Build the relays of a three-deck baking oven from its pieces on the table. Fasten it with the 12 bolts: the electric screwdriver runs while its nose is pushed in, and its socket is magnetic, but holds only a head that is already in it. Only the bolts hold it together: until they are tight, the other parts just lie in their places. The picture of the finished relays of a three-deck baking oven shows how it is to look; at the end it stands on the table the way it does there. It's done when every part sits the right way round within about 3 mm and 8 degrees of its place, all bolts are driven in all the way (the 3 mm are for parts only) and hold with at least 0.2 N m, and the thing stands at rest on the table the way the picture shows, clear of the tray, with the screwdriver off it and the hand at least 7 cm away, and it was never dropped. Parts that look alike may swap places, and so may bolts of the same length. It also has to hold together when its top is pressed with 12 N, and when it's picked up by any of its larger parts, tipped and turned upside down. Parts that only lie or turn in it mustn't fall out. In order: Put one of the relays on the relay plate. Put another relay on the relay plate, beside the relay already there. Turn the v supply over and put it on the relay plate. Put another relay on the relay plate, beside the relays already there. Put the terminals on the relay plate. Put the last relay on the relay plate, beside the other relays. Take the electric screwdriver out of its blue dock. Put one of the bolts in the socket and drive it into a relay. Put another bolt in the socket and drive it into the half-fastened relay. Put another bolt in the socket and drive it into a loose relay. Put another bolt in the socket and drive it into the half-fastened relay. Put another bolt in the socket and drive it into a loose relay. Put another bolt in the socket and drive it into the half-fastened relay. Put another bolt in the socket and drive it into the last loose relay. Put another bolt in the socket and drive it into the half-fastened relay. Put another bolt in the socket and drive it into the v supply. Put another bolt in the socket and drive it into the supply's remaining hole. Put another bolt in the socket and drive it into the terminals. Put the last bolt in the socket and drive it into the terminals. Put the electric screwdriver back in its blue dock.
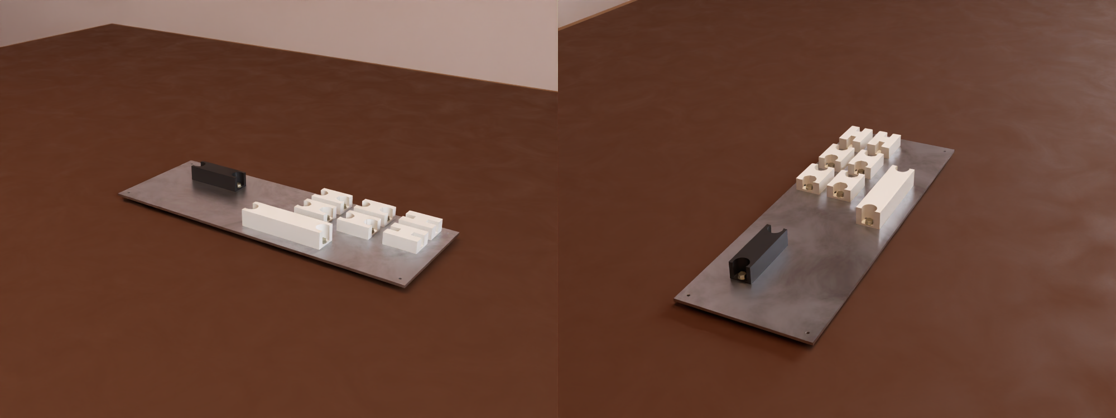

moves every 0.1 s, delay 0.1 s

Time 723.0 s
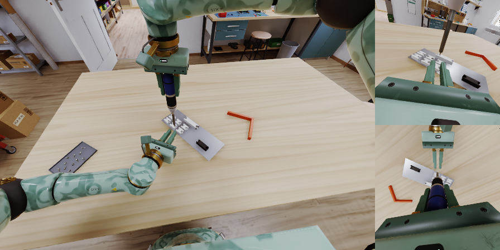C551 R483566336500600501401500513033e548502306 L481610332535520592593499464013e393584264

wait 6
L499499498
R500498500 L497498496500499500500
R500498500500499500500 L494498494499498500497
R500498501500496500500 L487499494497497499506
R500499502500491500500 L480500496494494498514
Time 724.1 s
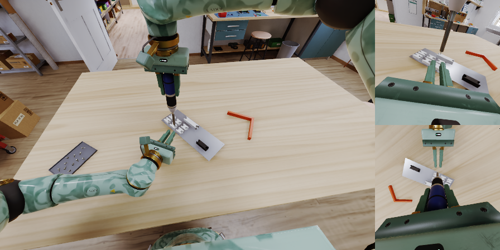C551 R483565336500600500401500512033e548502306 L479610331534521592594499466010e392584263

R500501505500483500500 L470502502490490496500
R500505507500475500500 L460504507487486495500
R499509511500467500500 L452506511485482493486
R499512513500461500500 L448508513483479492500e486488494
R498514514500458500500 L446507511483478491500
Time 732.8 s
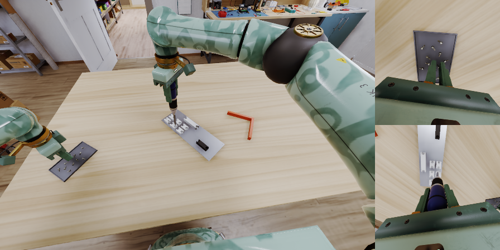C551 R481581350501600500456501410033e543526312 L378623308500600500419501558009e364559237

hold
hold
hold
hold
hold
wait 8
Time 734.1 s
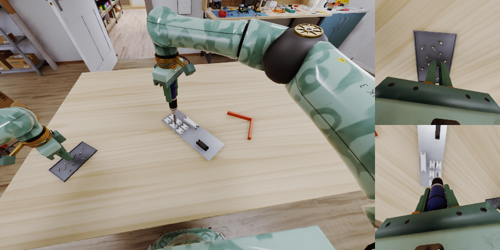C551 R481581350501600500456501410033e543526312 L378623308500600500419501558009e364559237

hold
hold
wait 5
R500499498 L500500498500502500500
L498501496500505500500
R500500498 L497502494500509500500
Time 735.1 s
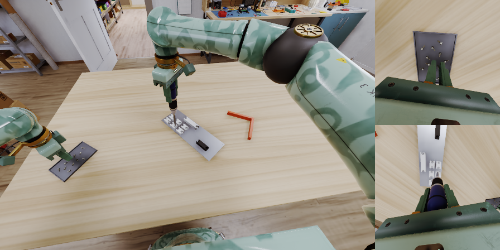C551 R481581350501600500456501410033e543526312 L378623308500600499420501560009e364559237

R499501498 L497504493500511500500
R499503498 L498507495500508500500
R500504498 L498508497500505500500
R500504499 L500506499
R500504500 L501504500
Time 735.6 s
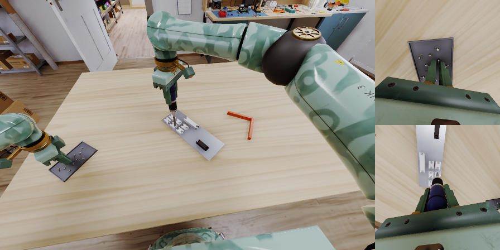C551 R481584349501600500456501410033e544527313 L376627305500600499429501571009e364559235

R500503499
R500502498 L500500500500500500491
hold
R500500499
hold
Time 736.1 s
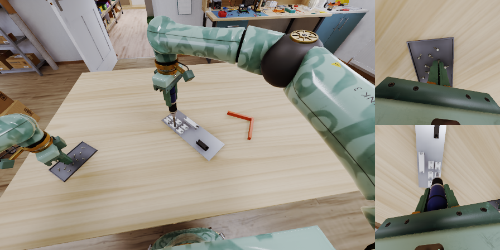C551 R481585349501600500456501410033e543528313 L376627306500600499429501570002e364560236

R499500498
R500500498
L501499499
R502501500 L502496499500502501500
R502501501 L506492500499504501500
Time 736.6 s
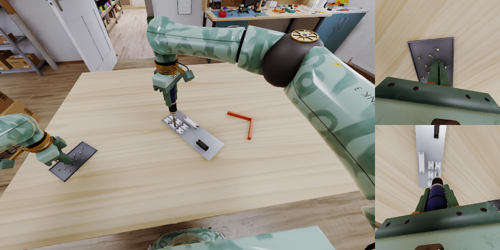C551 R481585349501600501456501410033e544528313 L377627306500600499429501571002e364560236

R501501502 L513488502498509502500
R500502502 L522485504497515503500
R499502500 L531483506496522505500
R500502499 L538484509496528507500
L543490511496532509500
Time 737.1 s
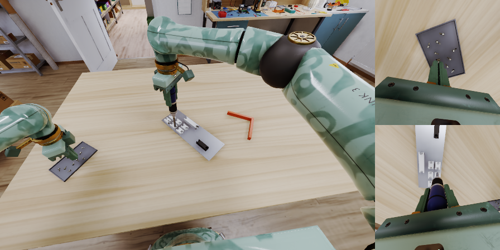C551 R481585349501600500456501410033e543529313 L388620308493600496452501588002e366561241

R501503499 L546495512497535510500
R501503500 L549497512499538511500
L550498513500539511500
R500502500 L550499515502539511500
R500502499 L549499516503538511500
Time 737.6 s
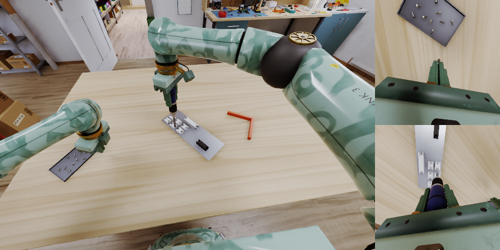C551 R481586349501600500456500410033e543529313 L415618316471595507525500597002e379569262

L551498516505538510500
R501502499 L553498516507539509500
R501502500 L554498517508539508500
L555498518509539507500
L558500517510539505500
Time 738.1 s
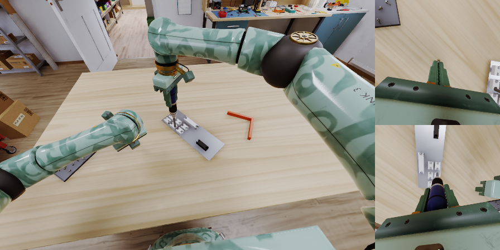C551 R481586349501600500456500410033e544529313 L441617324470588537579501562002e392576270

R500502500 L560501517511539503500
R500501500 L560501516511540502500
R500500501 L559500515511539500500
L557499514511535498500
L555500512509530498500
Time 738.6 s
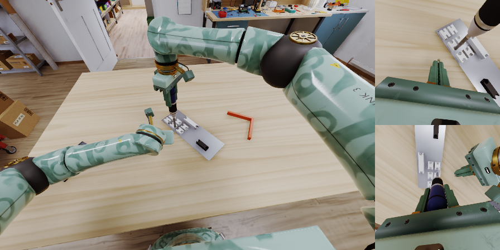C551 R481585349501600500456500410033e543529313 L475617334506576565600501490002e403579276

L551504510507523498500
L543507509504516497500
L531507507502509498500
L520505504
L511503502
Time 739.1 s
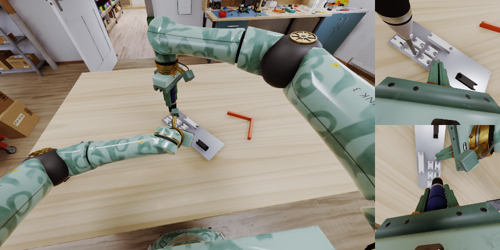C551 R480585349500600500456500410033e543529313 L495620338524571566594501465002e413579281

L504501501500500499500
hold
hold
L500500500
hold
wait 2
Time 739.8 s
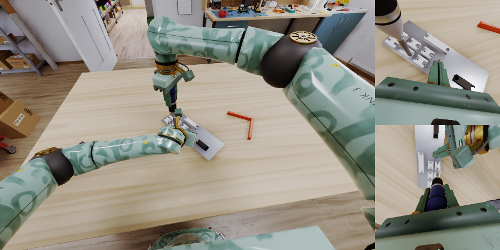C551 R480585349501600500456500410033e543529313 L496620339525571566594500465002e414579281

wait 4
R501498500
R501493500
R501490500
R501487499
R501490499
R500494499
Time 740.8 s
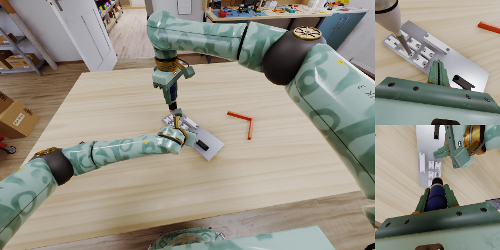C551 R481582349501600500456501410033e544526313 L496620339525571566594500465002e414579281

R500496500
hold
hold
hold
hold
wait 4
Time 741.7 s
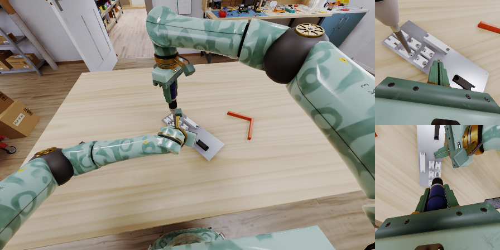C551 R481581349501600500456501410033e544526312 L496620339525571566594500465002e414579281

hold
hold
hold
hold
hold
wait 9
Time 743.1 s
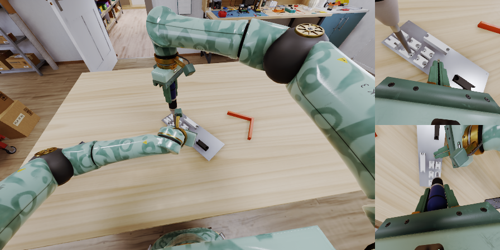C551 R481581349501600500456501410033e544526312 L496620339525571566594500465002e414579281

hold
hold
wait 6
R500499499
R500501499
R500503499
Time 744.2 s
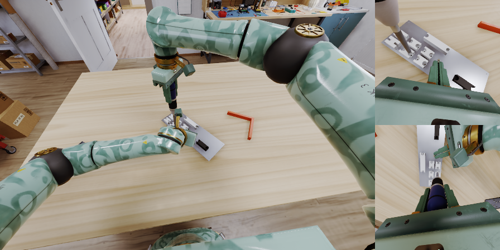C551 R481581349501600500456501410033e544526312 L496620339525571566594500465002e414579281

R500504499
R500504499
R500505499
R500504499
R500502499
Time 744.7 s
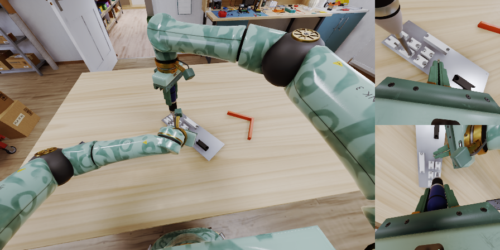C551 R481585349501600500456500410033e544528313 L496620339525571566594500465002e414579281

R500500499
hold
R500499499
R501500499
hold
R501500501
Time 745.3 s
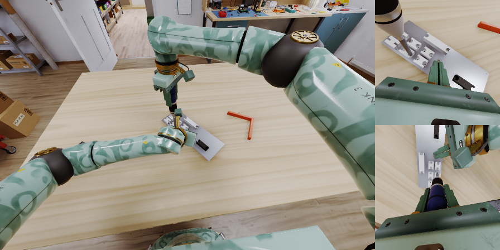C551 R481585349501600500456501410033e544529313 L496620339525571566594500465002e414579281

R500500501
R499500501
R499500500501499500500
R499500499
R500500498
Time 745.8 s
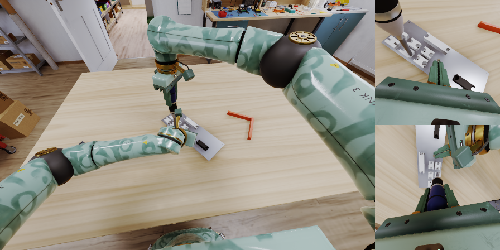C551 R481585349501600500456500410033e543529313 L496620339525571566594500465002e414579281

R501501499
R501502500
R500503500
hold
R499502499e499498500
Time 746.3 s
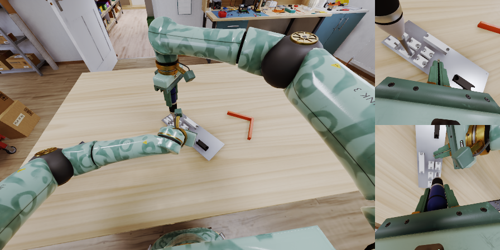C551 R481586349501600500457501410033e544529313 L496620339525571566594500465002e414579281

hold
R500502500
hold
R501502501
R500502502
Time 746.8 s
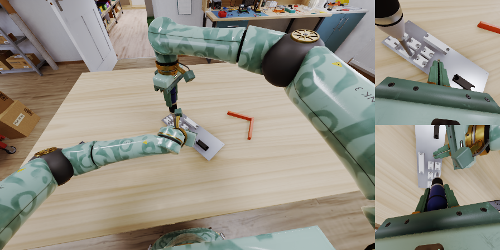C551 R481586349500600500457500410033e544528313 L496620339525571566594500465002e414579282

hold
R499502500
R500498499
hold
R501497499
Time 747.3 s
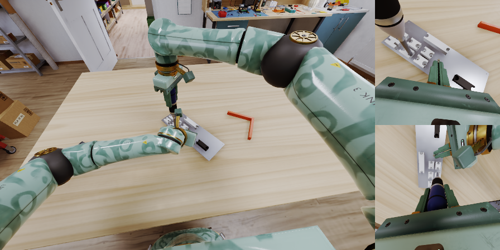C551 R481586349501600501457501410033e544528313 L496620339525571566594500465002e414579281

hold
R500496499
hold
hold
hold
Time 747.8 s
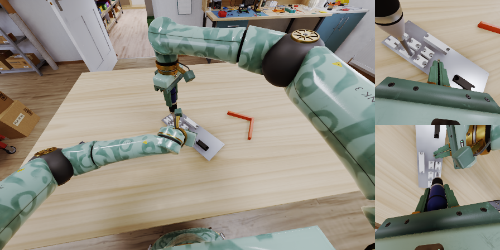C551 R481586349501600500456501410033e544528313 L496620339525571566594500465002e414579281

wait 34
L500500499
L500501500
L500504500
R500499500 L501507500
R501500499 L501507500
R501501499 L500506500
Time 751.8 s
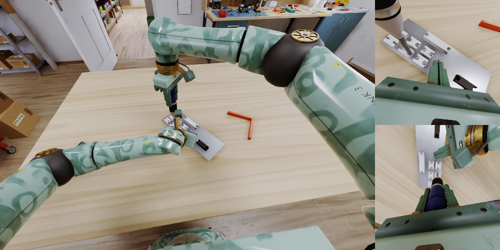C551 R481586349501600500456501410033e544528313 L497622339525571566594500465002e414580281

R501502499 L500505500
R500503499 L501504500
R500505500 L501503500
R500506500 L501504500
R500505500
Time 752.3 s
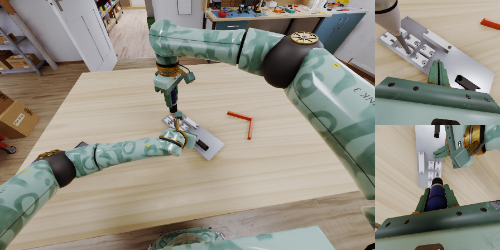C551 R481587349500600501456501410033e544529313 L497624340525570567594500465002e414581281

hold
R500504500
hold
R501504499
hold
